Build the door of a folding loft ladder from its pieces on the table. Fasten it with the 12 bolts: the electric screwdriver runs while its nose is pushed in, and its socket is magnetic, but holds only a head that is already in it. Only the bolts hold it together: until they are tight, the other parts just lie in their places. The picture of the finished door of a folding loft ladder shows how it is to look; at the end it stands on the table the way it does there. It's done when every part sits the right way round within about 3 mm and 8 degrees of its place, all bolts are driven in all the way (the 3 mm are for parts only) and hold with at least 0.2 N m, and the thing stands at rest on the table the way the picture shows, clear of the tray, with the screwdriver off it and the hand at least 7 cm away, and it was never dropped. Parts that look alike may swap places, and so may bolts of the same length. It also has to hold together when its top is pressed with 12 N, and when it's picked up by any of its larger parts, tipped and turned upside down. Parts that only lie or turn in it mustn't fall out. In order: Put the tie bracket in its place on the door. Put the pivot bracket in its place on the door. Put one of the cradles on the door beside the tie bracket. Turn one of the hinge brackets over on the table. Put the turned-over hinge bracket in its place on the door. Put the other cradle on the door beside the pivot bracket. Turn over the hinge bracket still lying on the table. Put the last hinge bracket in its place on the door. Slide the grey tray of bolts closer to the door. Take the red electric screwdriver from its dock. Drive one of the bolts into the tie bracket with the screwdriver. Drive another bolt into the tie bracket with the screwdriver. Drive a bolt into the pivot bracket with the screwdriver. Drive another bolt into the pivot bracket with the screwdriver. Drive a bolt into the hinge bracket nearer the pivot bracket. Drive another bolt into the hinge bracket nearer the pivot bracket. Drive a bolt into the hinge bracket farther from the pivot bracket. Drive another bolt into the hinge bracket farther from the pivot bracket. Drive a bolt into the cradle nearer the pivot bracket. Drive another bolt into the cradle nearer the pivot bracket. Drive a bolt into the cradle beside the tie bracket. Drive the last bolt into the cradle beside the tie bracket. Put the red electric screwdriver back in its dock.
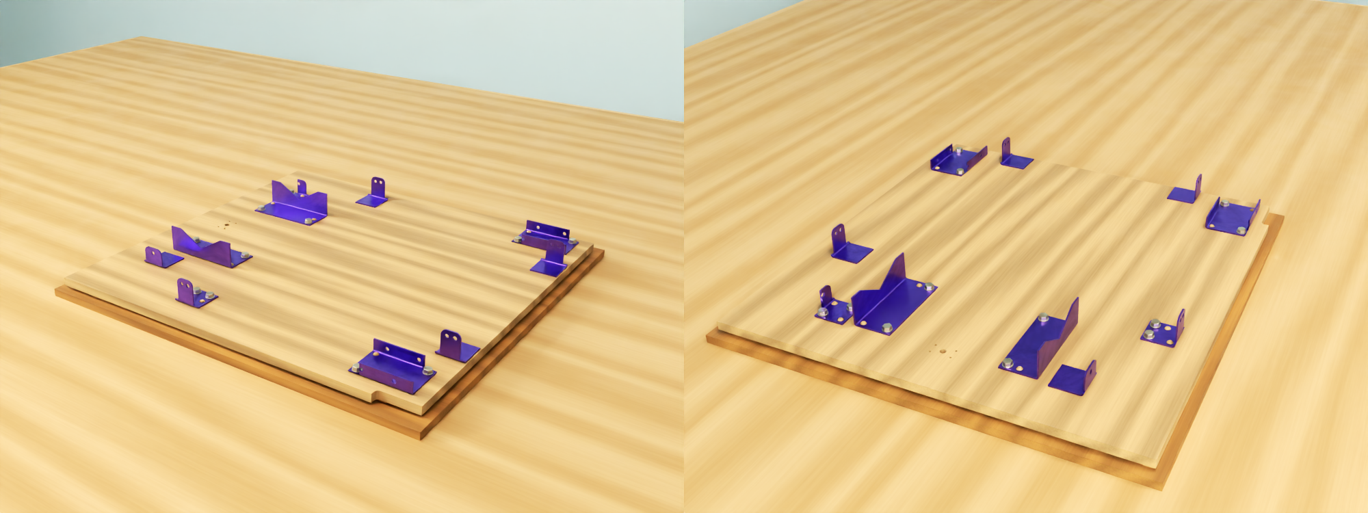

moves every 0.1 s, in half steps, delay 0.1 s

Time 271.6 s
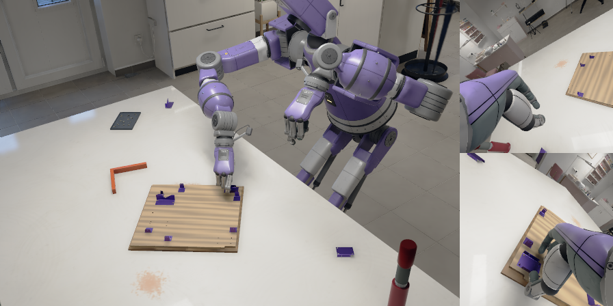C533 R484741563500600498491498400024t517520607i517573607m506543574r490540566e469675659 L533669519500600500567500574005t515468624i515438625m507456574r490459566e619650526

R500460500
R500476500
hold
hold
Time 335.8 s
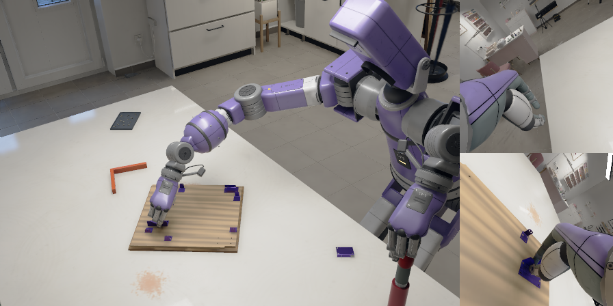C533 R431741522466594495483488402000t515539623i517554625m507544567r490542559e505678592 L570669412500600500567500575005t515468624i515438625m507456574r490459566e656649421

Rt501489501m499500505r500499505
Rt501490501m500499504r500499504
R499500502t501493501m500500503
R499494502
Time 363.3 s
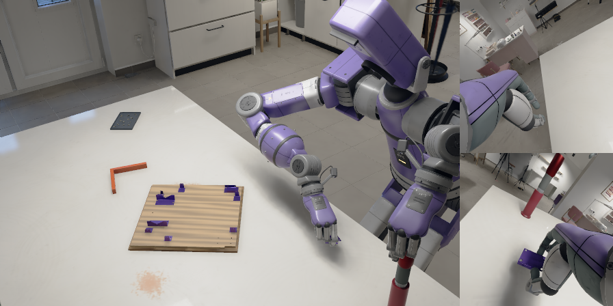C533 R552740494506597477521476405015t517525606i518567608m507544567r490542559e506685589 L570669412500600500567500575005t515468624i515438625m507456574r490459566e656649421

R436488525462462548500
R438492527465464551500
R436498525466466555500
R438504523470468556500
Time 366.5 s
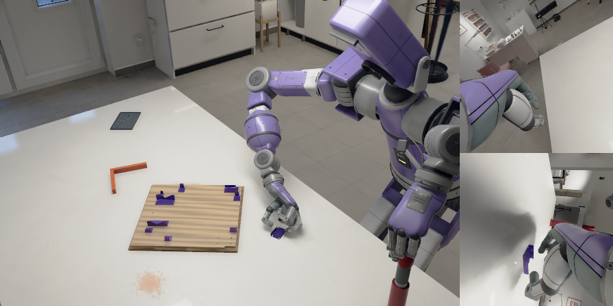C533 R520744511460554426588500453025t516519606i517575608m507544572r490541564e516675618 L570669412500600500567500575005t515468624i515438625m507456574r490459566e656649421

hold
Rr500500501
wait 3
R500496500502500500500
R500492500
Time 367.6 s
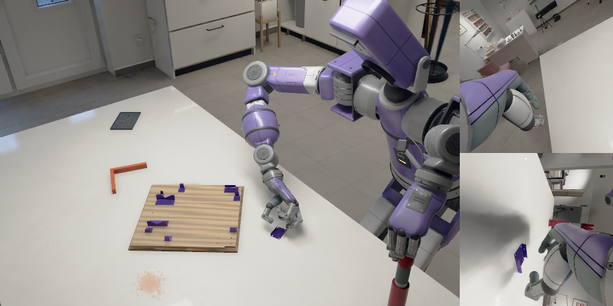C533 R520740511462560430588500453025t516519606i517575607m507544574r490540566e513669616 L570669412500600500567500575005t515468624i515438625m507456574r490459566e656649421

R497470497531500485500e470404439
R497472497531500485500e482422449
R497474497529500485500 Le500502500
R498478499525500486500e492454465
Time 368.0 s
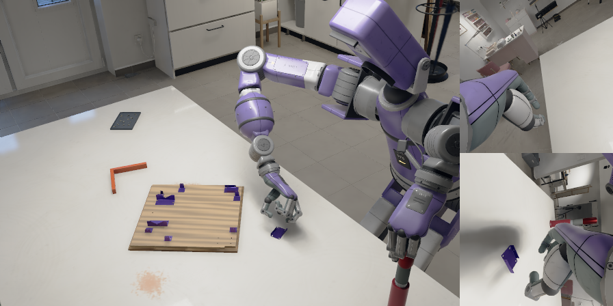C533 R520735511470577444588500453025t516519606i517575607m507544574r490540566e508652606 L570670412500600500566500575005t515468624i515438625m507456574r490459566e656649421

R497482497520500489500e494472475
R500496500513500493500
hold
R500498498502500500500
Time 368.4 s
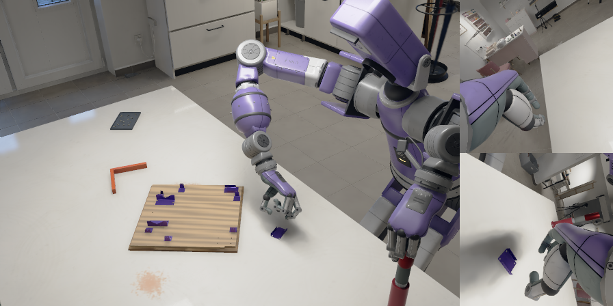C533 R519732511475585454588500453025t516519606i517575607m507544574r490540566e507645600 L570669412500600500567500575005t515468624i515438625m507456574r490459566e656648421

hold
R500500500
hold
hold
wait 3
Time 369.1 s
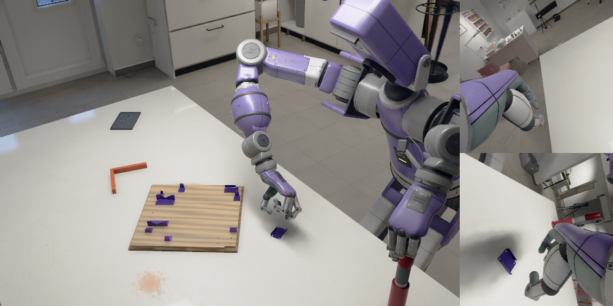C533 R519732511475585454588500453025t516519606i517575607m507544574r490540566e506644600 L570669412500600500567500575005t515468624i515438625m507456574r490459566e656648421

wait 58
R500502500507502494500
R500504498516504488500e495496481
R499506496528506481500e489494463 Le500500500
R497508497537510475500e486496450
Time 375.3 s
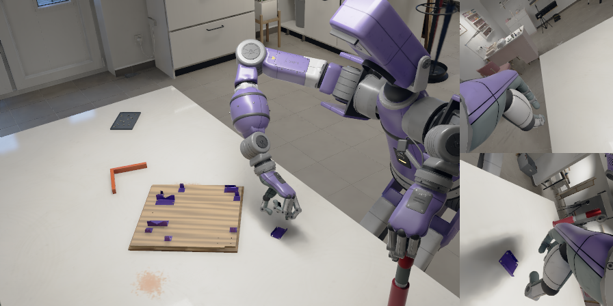C533 R520733511480590462587499451025t516519606i517575607m507544574r490540566e506644598 L570670412500600500567500575005t515468624i515438625m507456574r490459566e656649421

R495510495543510472500e485502442
R498516499545510471500e487518443
R500510498534508478500e491520459 Le498506500
R500506498524506486500e495518477
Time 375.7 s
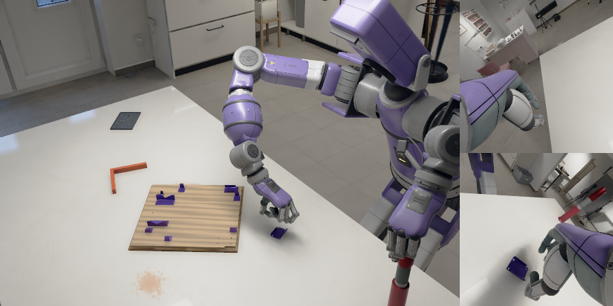C533 R520736511497600492583498445025t516519606i517575607m507544574r490540566e503645587 L570670412500600500567500575005t515468624i515438625m507456574r490459566e656648421

R498500499511502493500 Le502494500
Re497506497
R500498498
hold
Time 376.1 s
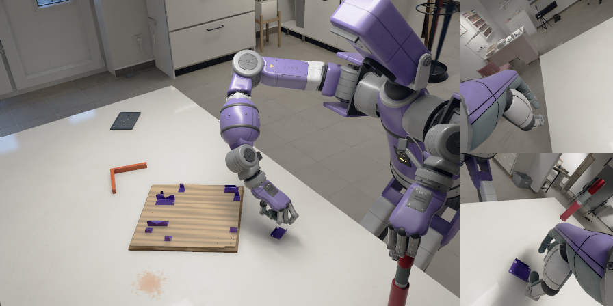C533 R520736511502600499582498443025t516519606i517575607m507544574r490540566e502647583 L570669412499600500567501575005t515468624i515438625m507456574r490459566e656647421

hold
hold
hold
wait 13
R500506500
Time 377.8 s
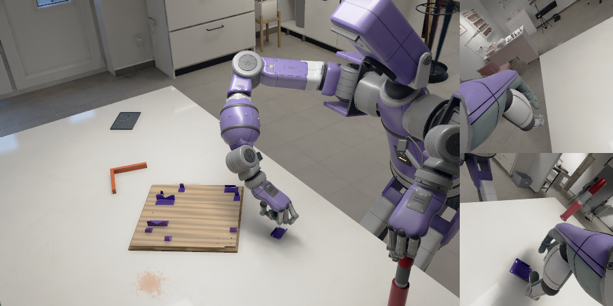C533 R520736512502600499582498443025t516519606i517575607m507544574r490540566e502647583 L570669412500600500567500575005t515468624i515438625m507456574r490459566e657647421

R500514500
R500526500e497528503
R500536498e497542505 Le500500500
R500542500e497546505
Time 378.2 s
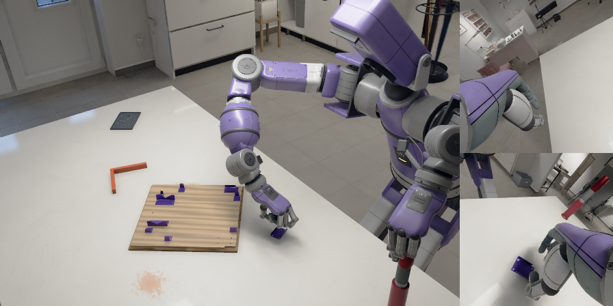C533 R520741512502600499583498444025t516519606i517575607m507544574r490540566e502650583 L570670412500600500566500575005t515468624i515438625m507456574r490459566e656648421

R498540499
R503542503500500500500
R500526500
R500518500
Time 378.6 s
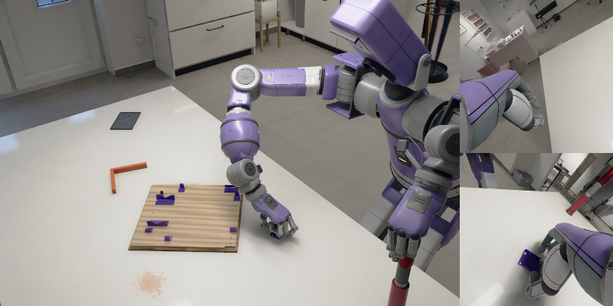C533 R520748511502600499582498443025t516519606i517575607m507544574r490540566e501658583 L570669412500600500567500575005t515468624i515438625m507456574r490459566e656648421

R500510500
hold
R500502500
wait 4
R500500500t501500500
R500498500t501501500i500498500
Rt501504500i500495500
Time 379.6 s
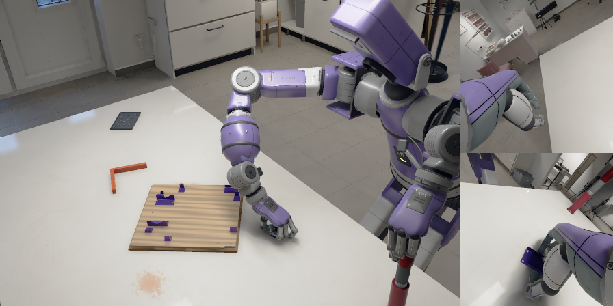C533 R520750511501600499582498443025t516519606i517575607m507544574r490540566e501659582 L570669412500600500567500575005t515468624i515438625m507456574r490459566e656648421

R500498500
Ri501495500
Ri501495500
Rt500503500
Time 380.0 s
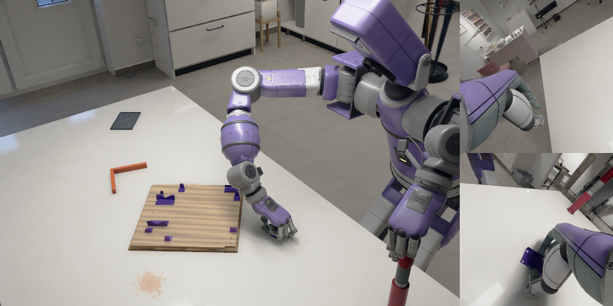C533 R520750511501600499582498443019t517523606i517570607m507544574r490540566e501659582 L570669412500600500567500575005t515468624i515438625m507456574r490459566e656648421

hold
Rt499500500
Rt500502499i500497499m500500497r500500497
hold
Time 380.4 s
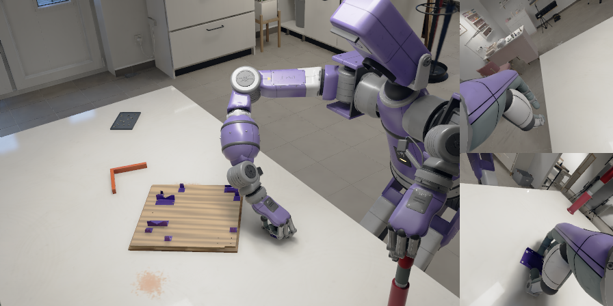C533 R520750511501600499582498443016t517524606i518567608m507544574r490540566e501659582 L570669412500600500567500575005t515468624i515438625m507456574r490459566e656648421

Rt500504499i500496499m500500497r500500497
Rm500500497r500500497
Rt500503499i501495498m500500497
Rm500500497r500500497
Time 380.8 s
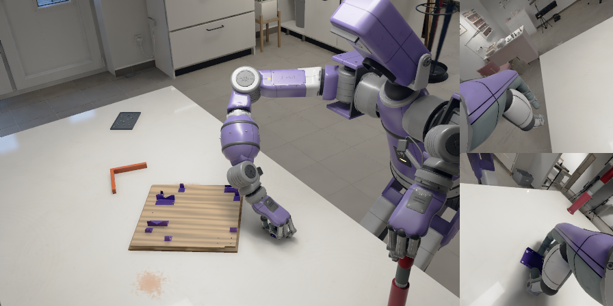C533 R520750511501600499582498443015t517525606i517567608m507544570r490540562e501659582 L570669412500600500567500575005t515468624i515438625m507456574r490459566e656648421

Rm500500497r500501497
Rm500500497
Rm500500497r500501498
Rm500501498r500501499
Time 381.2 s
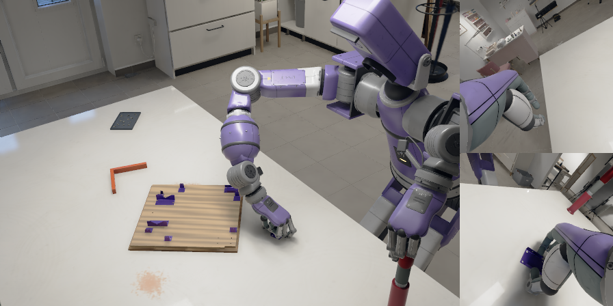C533 R520750511501600499582498443015t517525606i517567608m507544566r490541559e501659582 L570669412500600500567500575005t515468624i515438625m507456574r490459566e656648421

Rr500501499
hold
R500498500
R500494500
R500484500
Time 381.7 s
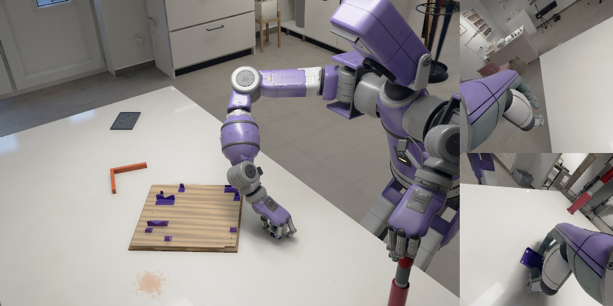C533 R520750511501600499582498443016t517525607i517567608m507545564r490542557e501659582 L570669412500600500567500575005t515468624i515438625m507456574r490459566e656648421

R500466500
R502456501
R500458500
R500468500
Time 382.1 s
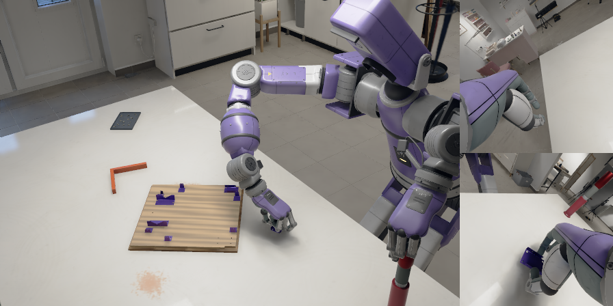C533 R520743512501600498582498443016t517525607i517567608m507545564r490542557e502655584 L570669412500600500567500575005t515468624i515438625m507456574r490459566e656648421

R500484500
hold
hold
R500500500
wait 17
R496498499500504500500
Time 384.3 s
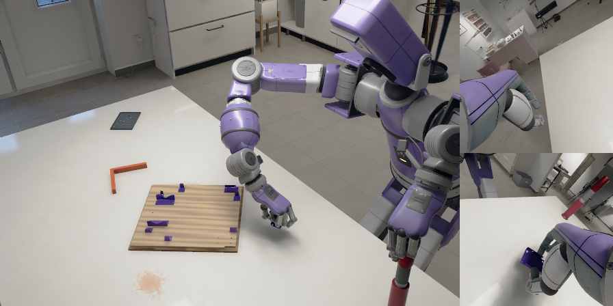C533 R520739512501600499582498443016t517525607i517567608m507545564r490542557e502653585 L570669412500600500567500575005t515468624i515438625m507456574r490459566e656648421

R485496495500512500500
R467492491500524500500
R446490490502538501500e503506522
R427490488502552501500 Le502494501
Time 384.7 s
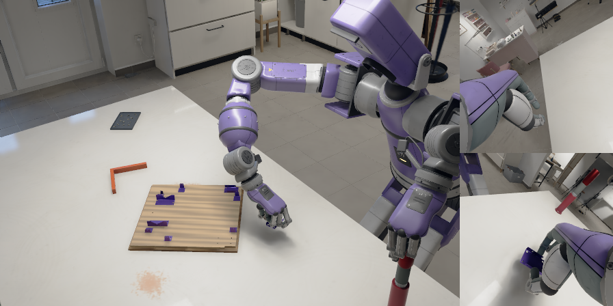C533 R515738510501600499575498434016t517525607i517567608m507545564r490542557e502652586 L570669412500600500567500575005t515468624i515438625m507456574r490459566e656648421

R412490483502564501500e504492516
R401490480501570504500e502492510
R401502482503572503500e500502502 Le500502500
R403504479503570503500
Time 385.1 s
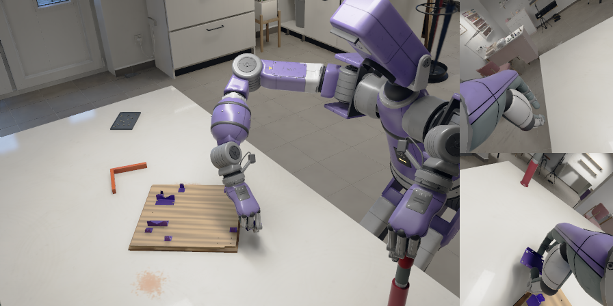C533 R497737507500600500537500407016t517525607i517567608m507545564r490542557e503652590 L570670412500600500567500575005t515468624i515438625m507456574r490459566e656648421

R417510480501560504500e496488474
R435514486501548504500
R452510489501536504500
R472504492501520504500
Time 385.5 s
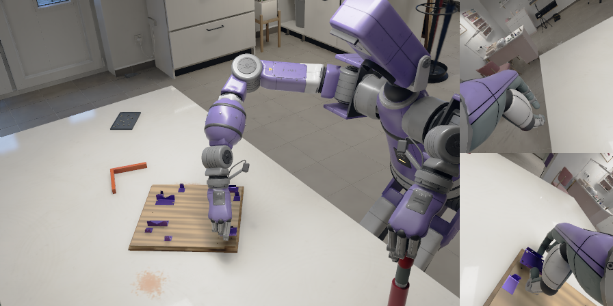C533 R481738503499600502497502400016t517525607i517567608m507545564r490542557e502651586 L570669412500600500566500575005t515468624i515438625m507456574r490459566e656648421

R487504497500508502500
Ri501495499
hold
hold
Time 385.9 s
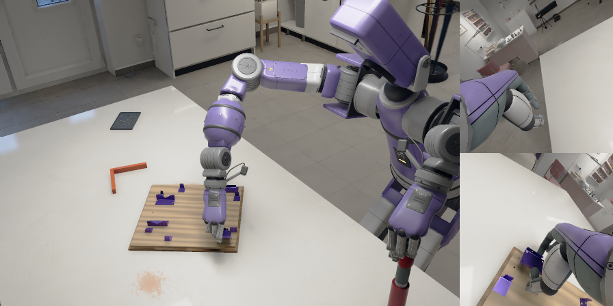C533 R478739503498600502491502400016t517525607i518567608m507545564r490542557e502649583 L570669412500600500567500575005t515468624i515438625m507456574r490459566e656648421

hold
hold
hold
Rt499502499
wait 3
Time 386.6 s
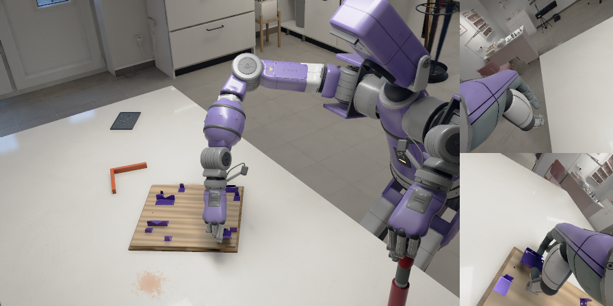C533 R478739503498600502491502400015t517525607i518567608m507545564r490542557e502649583 L570669412500600500567500575005t515468624i515438625m507456574r490459566e656648421

Ri500495498
hold
hold
Ri501495498
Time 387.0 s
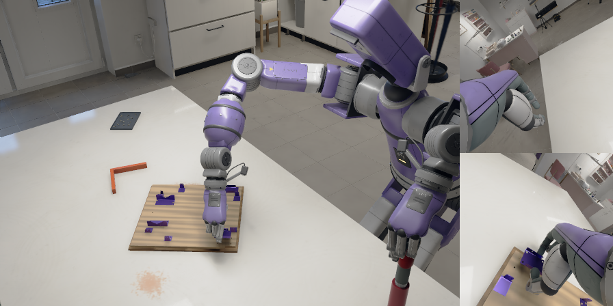C533 R478739503498600502491502400016t517525607i517567608m507545564r490542557e502649583 L570669412500600500567500575005t515468624i515438625m507456574r490459566e656648421

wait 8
R500504500498502500500
R500510502
R503520505498502499500
R503526505496502499500
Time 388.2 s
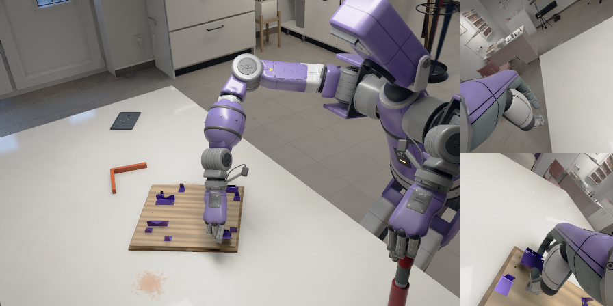C533 R478740503498600501490501400016t517525607i517567608m507545564r490542557e502649583 L570669412500600500567500575005t515468624i515438625m507456574r490459566e656648421

R501526504494500499500
R500522502
R500514502498500500500
R500506500
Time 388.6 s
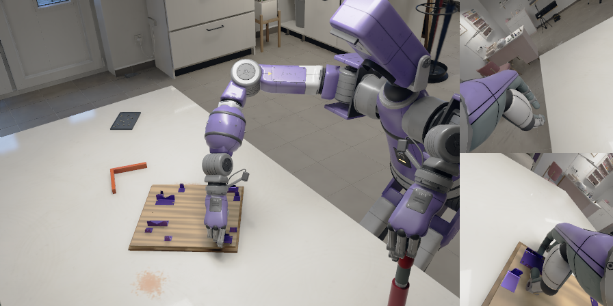C533 R478745504499600498490498401015t517525607i517567608m507545564r490542557e502654584 L570669412500600500567500575005t515468624i515438625m507456574r490459566e656648421

hold
hold
hold
Rt500502499
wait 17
R502502501
hold
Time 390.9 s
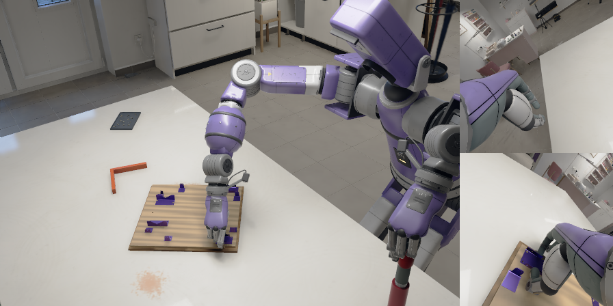C533 R479746504498600498490498401015t517525607i517567608m507545564r490542557e502654584 L570669412500600500567500575005t515468624i515438625m507456574r490459566e656648421

R502504500
hold
hold
R502500500
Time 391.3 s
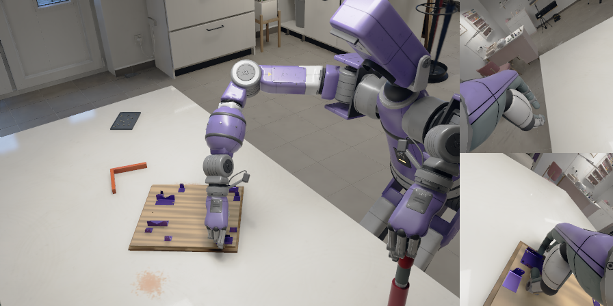C533 R479746504498600498490498401016t517525607i517567608m507545564r490542557e502654584 L570669412500600500567500575005t515468624i515438625m507456574r490459566e656648421

R502500501
hold
R499502504
hold
R499500502
R498500500
R498500499
R500500498
R501500498
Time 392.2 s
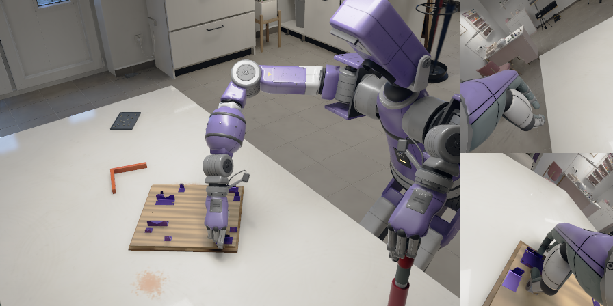C533 R479746504499600498490498401015t517526607i517567608m507545564r490542557e502655584 L570669412500600500567500575005t515468624i515438625m507456574r490459566e656648421

R503500497
R504500501
hold
R503500503t501502499
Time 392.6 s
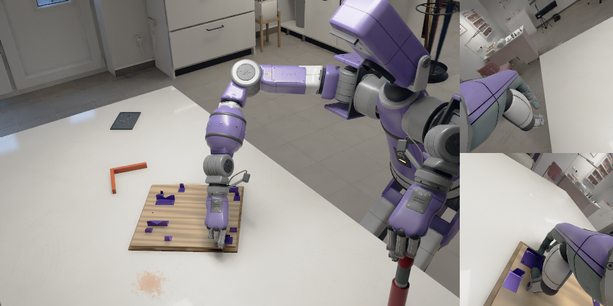C533 R479746504498600498490498401016t517525607i517567608m507545564r490542557e502654584 L570669412500600500567500575005t515468624i515438625m507456574r490459566e656648421

R501502504
R500502502
R500502500t500503499i501494498
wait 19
Rt500502499i500497499
Rt499500500i500499500
Rt500499500i500501500
Rt500498500i500502500
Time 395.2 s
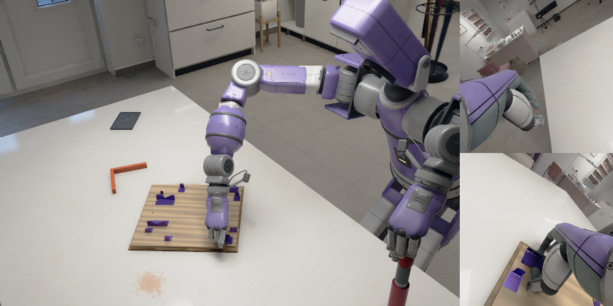C533 R479746504498600498490498401015t517526606i517567608m507545564r490542557e502654584 L570669412500600500567500575005t515468624i515438625m507456574r490459566e656648421

Rt500497500i500503500
Rt500496500i500504500
Rt499496500i499506500m500499504r500499503
Rt500497500i499504499m500500506r500499505
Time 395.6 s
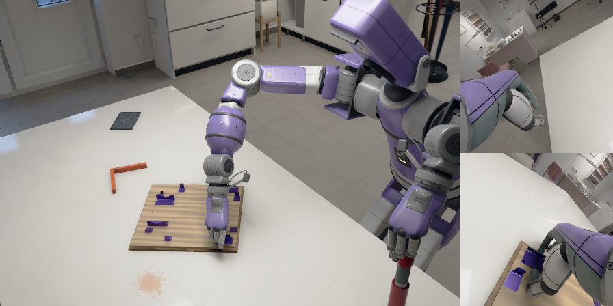C533 R479746504498600498490498401021t517522606i517571608m507545564r490542557e502654584 L570669412500600500567500575005t515468624i515438625m507456574r490459566e656648421

Rt500499500m500500506r500498506
Rm500500505r500499505
R500498500i500499500m500499504r500499504
R500492500
